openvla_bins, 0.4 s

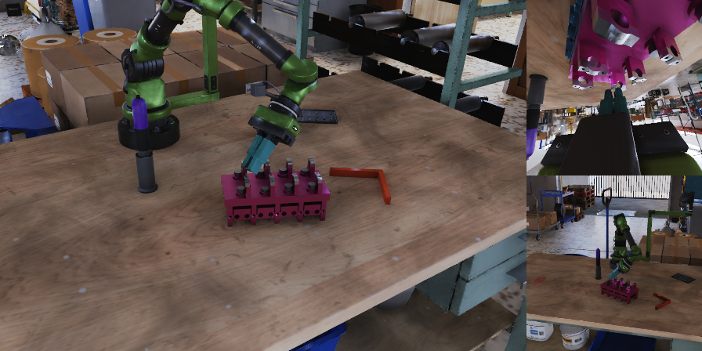R -24 -21 1060, -50 86 -8, 73 37 -58, 6. Camera 631, 2 -87 -49

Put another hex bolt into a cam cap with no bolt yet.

128 130 129 128 128 128 0
